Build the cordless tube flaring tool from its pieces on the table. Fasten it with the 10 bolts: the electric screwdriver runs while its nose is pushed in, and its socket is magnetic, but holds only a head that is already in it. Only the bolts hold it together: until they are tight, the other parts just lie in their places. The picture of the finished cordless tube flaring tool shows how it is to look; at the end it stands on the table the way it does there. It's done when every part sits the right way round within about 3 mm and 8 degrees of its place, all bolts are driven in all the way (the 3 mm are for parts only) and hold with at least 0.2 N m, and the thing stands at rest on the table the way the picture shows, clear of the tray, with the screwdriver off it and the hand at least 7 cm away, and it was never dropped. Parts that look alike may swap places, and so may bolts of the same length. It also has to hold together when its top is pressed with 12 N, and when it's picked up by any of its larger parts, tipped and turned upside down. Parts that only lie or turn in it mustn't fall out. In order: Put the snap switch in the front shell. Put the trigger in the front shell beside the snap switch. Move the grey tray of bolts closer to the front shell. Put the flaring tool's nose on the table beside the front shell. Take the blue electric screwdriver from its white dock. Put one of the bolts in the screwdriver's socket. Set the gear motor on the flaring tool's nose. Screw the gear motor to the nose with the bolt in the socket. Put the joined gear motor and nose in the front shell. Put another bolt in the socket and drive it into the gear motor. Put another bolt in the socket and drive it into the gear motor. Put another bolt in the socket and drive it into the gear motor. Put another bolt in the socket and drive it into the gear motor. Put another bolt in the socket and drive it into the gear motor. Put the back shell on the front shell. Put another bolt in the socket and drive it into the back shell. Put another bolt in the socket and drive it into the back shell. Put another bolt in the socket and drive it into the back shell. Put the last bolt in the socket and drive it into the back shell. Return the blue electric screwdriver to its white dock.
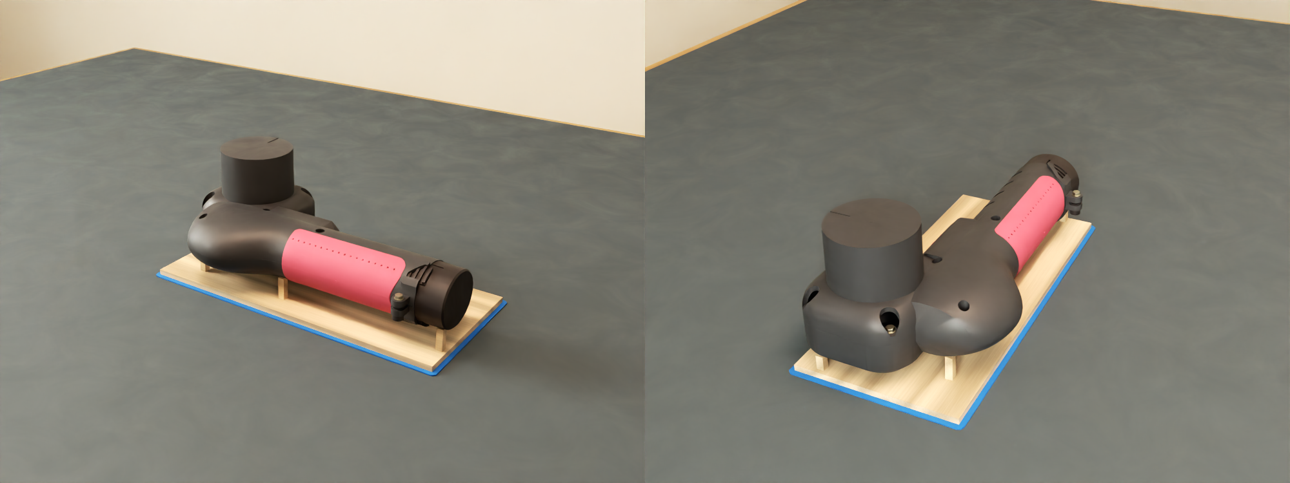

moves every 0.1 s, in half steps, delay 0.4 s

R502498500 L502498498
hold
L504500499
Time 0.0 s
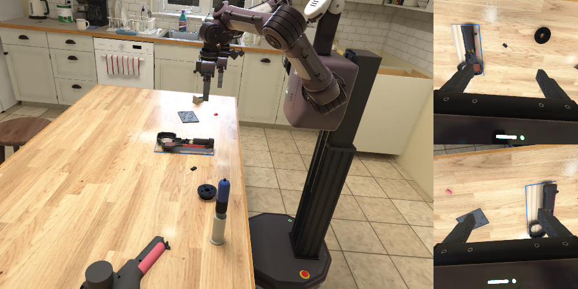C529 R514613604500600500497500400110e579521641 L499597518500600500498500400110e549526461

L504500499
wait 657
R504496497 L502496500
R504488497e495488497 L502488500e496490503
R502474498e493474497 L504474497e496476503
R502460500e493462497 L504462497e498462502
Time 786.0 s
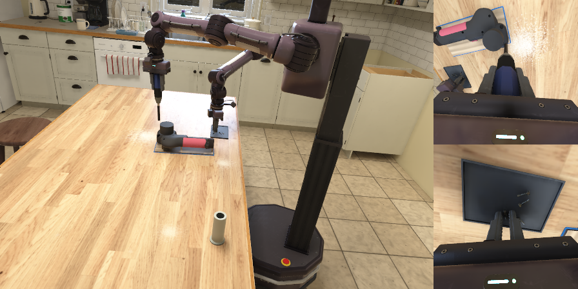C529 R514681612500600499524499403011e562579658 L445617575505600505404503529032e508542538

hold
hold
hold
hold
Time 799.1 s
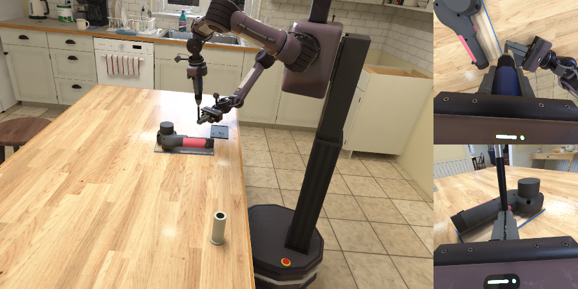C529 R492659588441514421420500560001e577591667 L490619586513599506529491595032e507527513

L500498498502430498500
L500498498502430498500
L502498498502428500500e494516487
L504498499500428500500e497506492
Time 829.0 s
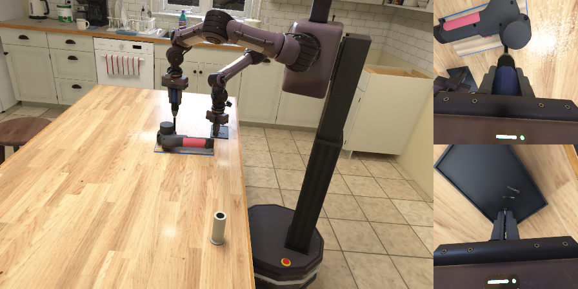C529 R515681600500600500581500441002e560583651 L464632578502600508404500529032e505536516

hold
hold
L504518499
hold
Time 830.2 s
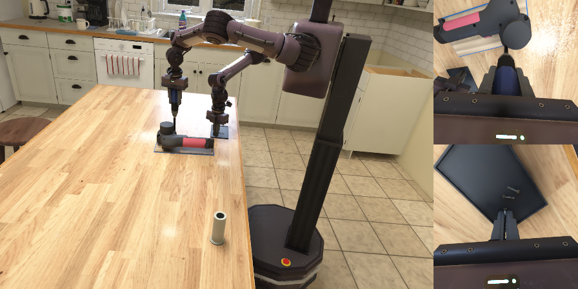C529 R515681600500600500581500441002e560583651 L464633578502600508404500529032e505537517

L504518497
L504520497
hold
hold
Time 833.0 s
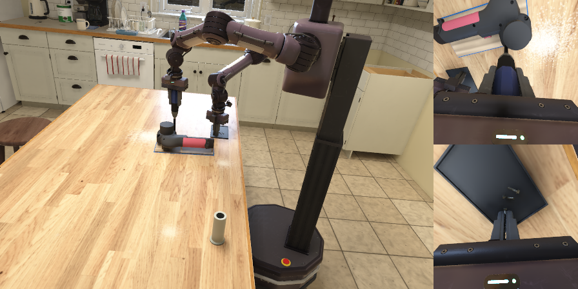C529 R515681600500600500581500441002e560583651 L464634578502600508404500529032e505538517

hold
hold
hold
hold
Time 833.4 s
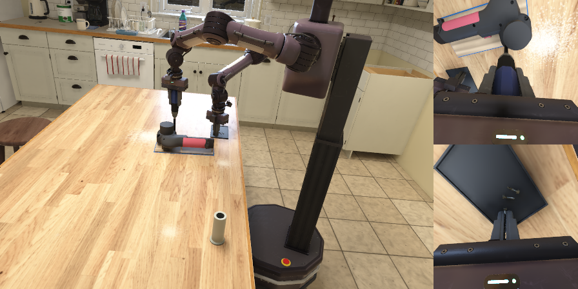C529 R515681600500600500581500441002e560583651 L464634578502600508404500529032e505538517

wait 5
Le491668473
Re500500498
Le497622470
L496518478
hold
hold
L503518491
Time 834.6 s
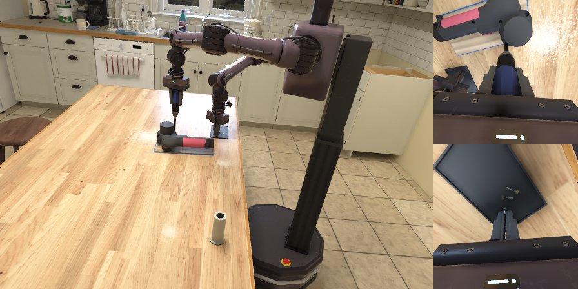C529 R516681600500600500581500441002e560584652 L465634580501600507405499530032e503550516

hold
hold
hold
hold
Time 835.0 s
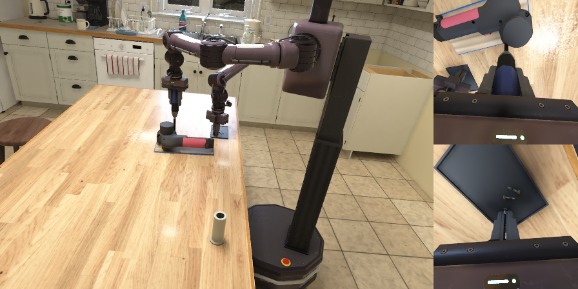C529 R515681600500600500581500441002e560583652 L464634579503599511404500530032e503558512

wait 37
R500488500 L502510489
R500472500 L502496489e499486506
R498460498495484507500 L503478491e499468508
R495456497486460513500 L507462495e498458511
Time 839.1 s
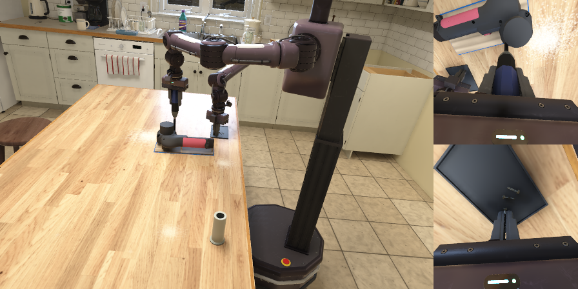C529 R515681600500600500581500441002e560583651 L464634579503599510404500530032e503558512

R491464497482438522500 L516438499494510503500e500446510
R489478496479426530500 L525422504496522503500e502434514
R487486496480422536500 L534436510504548499500e507428507
R487490494483422540500 L541468505508576497500e513426502
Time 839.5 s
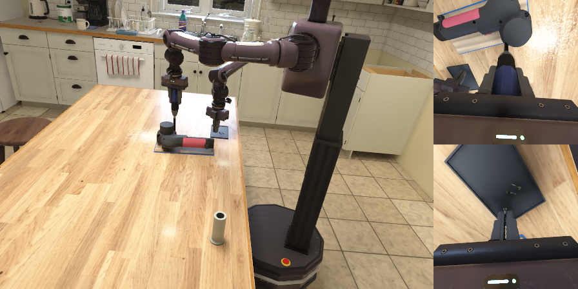C529 R514675600497600497586501449002e560581654 L464632578503599510404500529032e503555511

R483488495486424545500 L542482499512590498500e514428500
R483488495488426549500 L544484494514594498500e513448496
R487488494493430554500 L545486492516594497500
R487488494496432558500 L544486494518592499500
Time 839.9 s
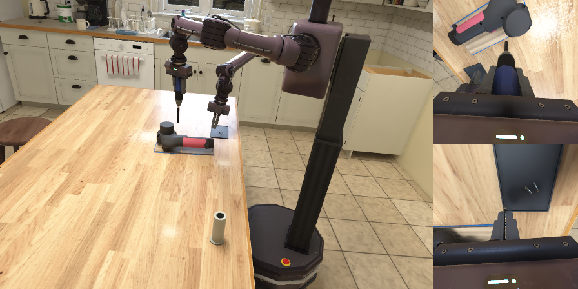C529 R511671599482595476598519501002e567576667 L470619579506599510416499555032e504541511

R487486496499434561500e526496518 L544484496520592500500
R487486498501438565500 L544484498521592502500
R487486498504444568500 L540490499521584502500
R487486498507448572500 L536500498520574500500
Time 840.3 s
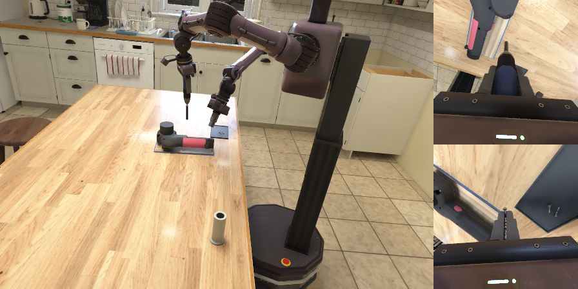C529 R507668598467583455569554548002e576574676 L479616579516598513473492596032e507529508

R487484498509450576500 L524510498516550499500
R487484498512456577500e499518494 L509522496506520501500
R487484498512462581500 L504520497
R487482498515466583500 L502508500500500500500
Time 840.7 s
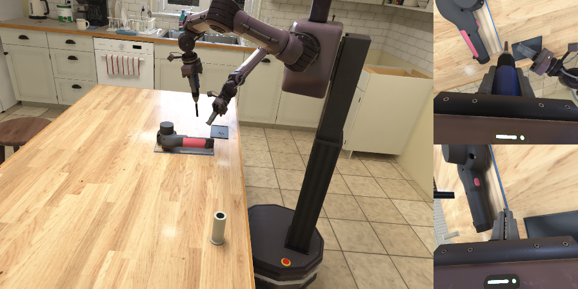C529 R504665597454564438509572568002e582573680 L488614578524596515538476589032e508526505

R489482498517472582500
R489480496517478584500
R481488483512486569500
R467496463508492543500
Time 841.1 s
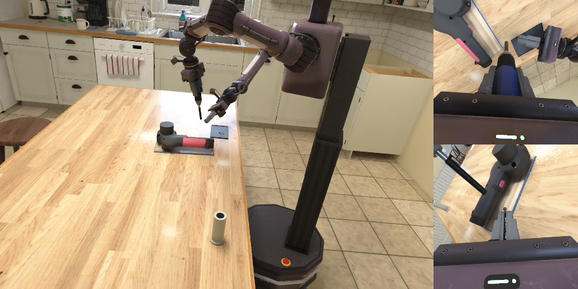C529 R501661597445539426447551567002e583577679 L490618578526595516551473581032e508527504

R466500457504496522500
R473502464
R488502480
R499500492
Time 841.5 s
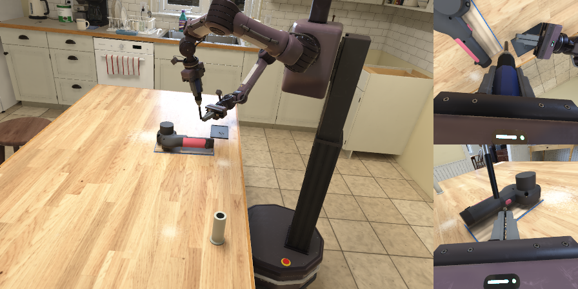C529 R497659595441516421420506560002e581586674 L490618578526595516552473581032e508527504

hold
R502498502500500502500
hold
hold
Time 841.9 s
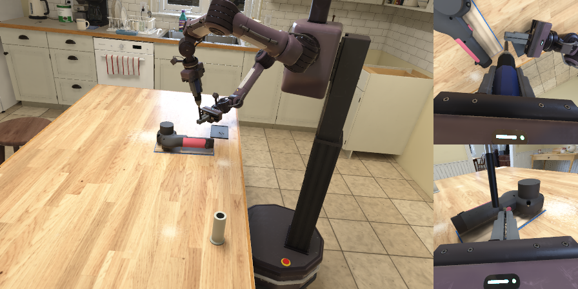C529 R491659588441513420420501559002e577591667 L489618578526595516551472581032e508527504

hold
hold
hold
hold
hold
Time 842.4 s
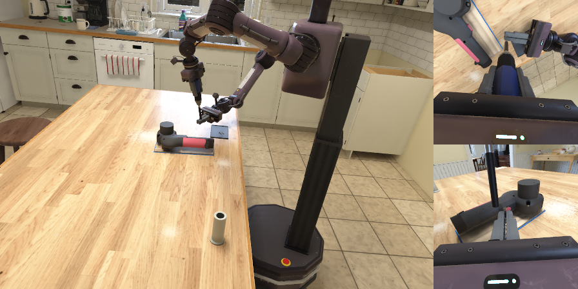C529 R491659588441513420420500559002e577591667 L490618578526595516551472581032e508527504

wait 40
L502496500
L492496503
L485498507
L487502506
L492504503
L498504500
L502504498
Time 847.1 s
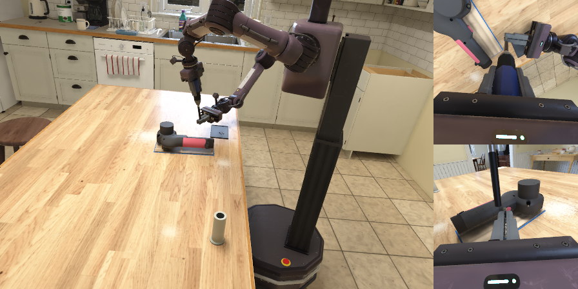C529 R492659588441513420420500559002e577591667 L488618579526595516551472581032e508527505

L504500499
hold
L504500501
L506500501
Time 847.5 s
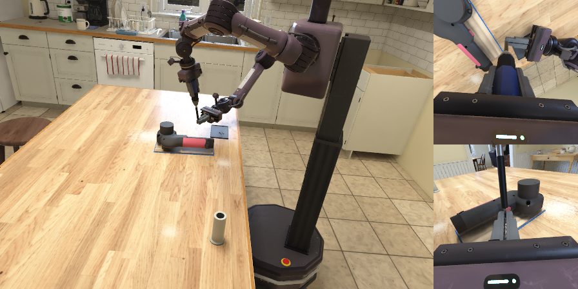C529 R492659588441513420420500559002e577591667 L486620580527595516551472581032e507528507

R502494498 L506500501
L504500501
L504500501
L506500501
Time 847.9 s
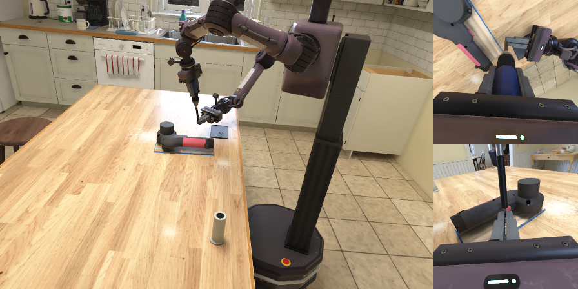C529 R492660588441513420420500559002e577591667 L486620580526595516551472581032e507528507

L506500501
L507500505500500502500
L510496512493500505500
L516494520485494509500
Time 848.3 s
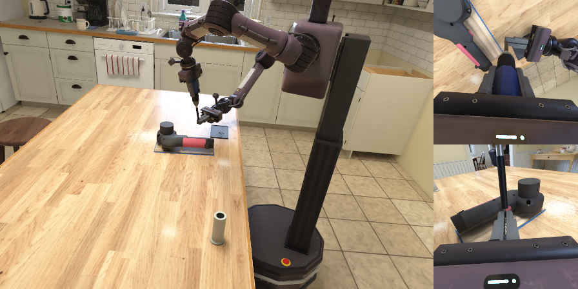C529 R492660588441514420420500559002e577591667 L487620580526595515551473581032e507528508

L521494525479468510500
L523496526477442508500
L521498525479430508500
L520500521481426509500
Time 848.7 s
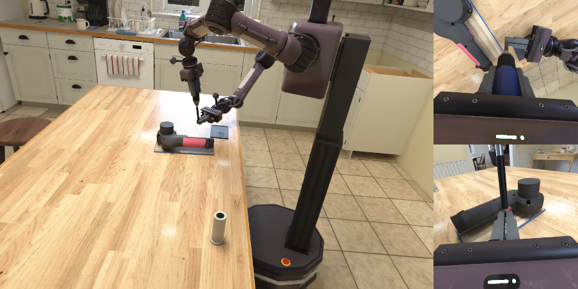C529 R492659588441514420420500560002e577591667 L488619582523597511552478583032e508527510

L512502512489426506500e497510515
L507502505496428503500e497500496
L502500500500428500500
L500500500500428500500e495516485
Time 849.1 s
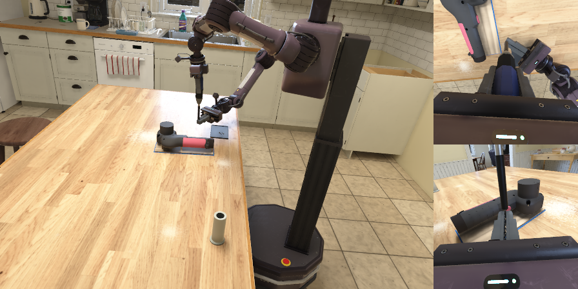C529 R492659588441513420420500560002e577591667 L492619588514599502513496599032e508527518

L500502498502428500500
L500502500502428500500
L500500498500428500500
L502500498500428500500e496514491
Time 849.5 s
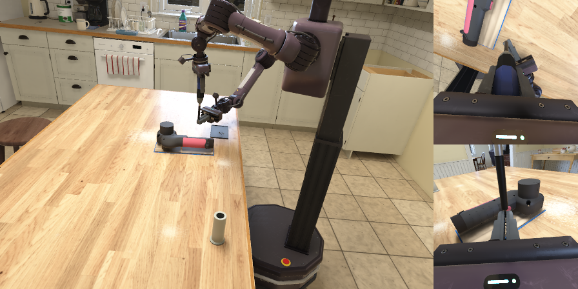C529 R492659588441513420420500559002e577591666 L493619589510599505459500591032e507528517

L502500500500428500500e499502494
L502500500500436500500e500494502
L502500500500470500500
L502500498500504500500
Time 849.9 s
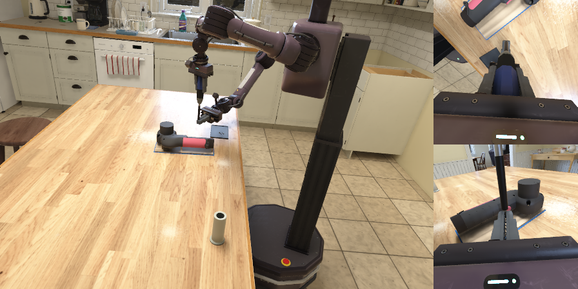C529 R492659588441513420420500559001e577591667 L492619589506599510417499556032e506532512

L502502498500512500500
hold
hold
hold
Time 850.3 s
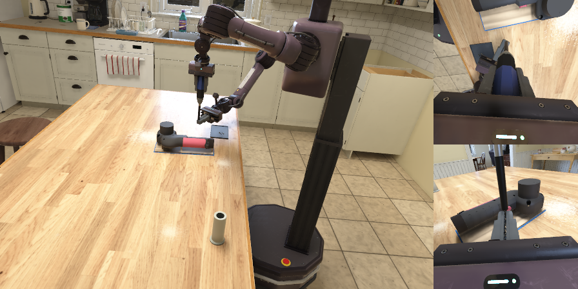C529 R492659588441513420420500559001e577591666 L492619589502599512403499525032e506532511

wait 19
L502498500
L502494500
L502494500500516500500
L504498497500544500500
L506500497500562500500e505486519
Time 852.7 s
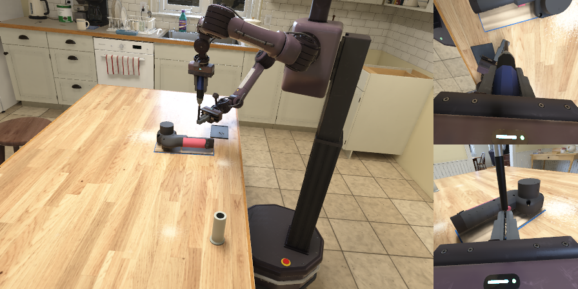C529 R492659588441513420420500559002e577591666 L492619589503599512404499529032e506532511

L506500497500568500500
L506498497498568502500
L506498499498568502500
L504498497500568500500
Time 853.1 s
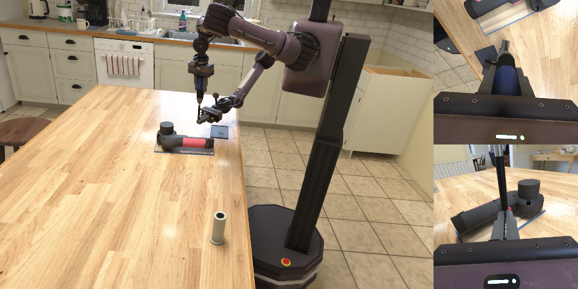C529 R492659588441513420420500559002e577591666 L492619589506599511413500550032e506531512

L502498498500568500500e508482533
L502498498500568500500
L501498496500566500500
L503498495500566502500
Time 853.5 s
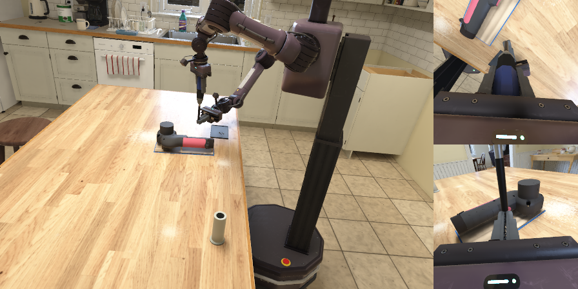C529 R492659588441513420420500559001e577591667 L493619589510599507450499587032e507527516

L503496495500568502500
L503496495500568500500e517478536
L502498498500566500500
L502498500500544500500
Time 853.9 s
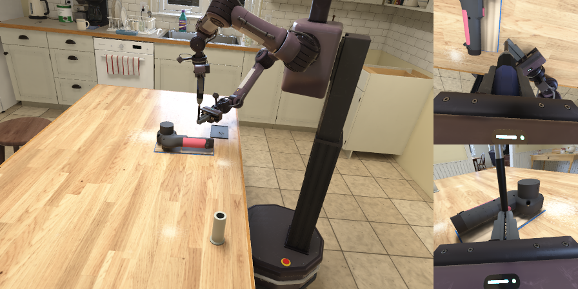C529 R492659588441513420420500560002e577591667 L493619589512599501500499600032e509523521

L502498500500506500500
L502498498500488500500
hold
hold
